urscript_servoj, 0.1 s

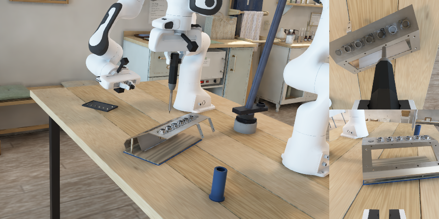R joints -62 27 46 139 45 77 29, 440 -289 159, -25 94 -22, 97 26 0, 10. L joints -17 -13 51 125 12 63 -62, 461 50 348, 0 -1 -100, 100 0 0, 28. Camera 1229 1119 595, -54 -78 -31, -83 55 8
servoj([-1.0808, 0.4781, 0.7954, 2.4180, 0.7795, 1.3407, 0.5097]) # right
rq_move(223) # right
servoj([-0.2935, -0.2273, 0.8975, 2.1856, 0.2116, 1.0999, -1.0797]) # left
rq_move(165) # left

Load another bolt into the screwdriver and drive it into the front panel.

servoj([-1.0806, 0.4774, 0.7953, 2.4177, 0.7787, 1.3407, 0.5106]) # right
servoj([-0.2980, -0.2593, 0.8307, 2.2575, 0.2215, 1.0679, -1.1646]) # left
rq_move(255) # left
